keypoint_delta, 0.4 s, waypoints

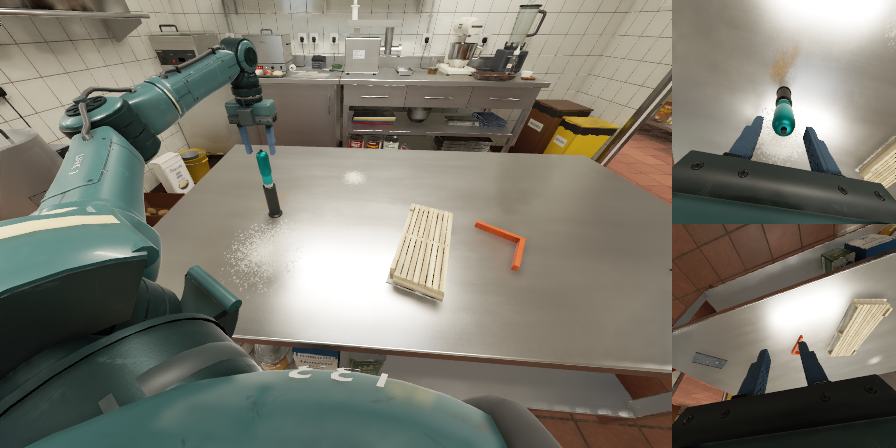R 481 213 89, 7 91 42, -98 0 17, 40. L -209 262 602, 0 100 0, 100 0 -9, 56. Base. Head 35 42. Camera 494, 0 67 74, 100 0 0

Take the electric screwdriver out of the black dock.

R500500500 L501564502504501499495501500 B500500500 E499500
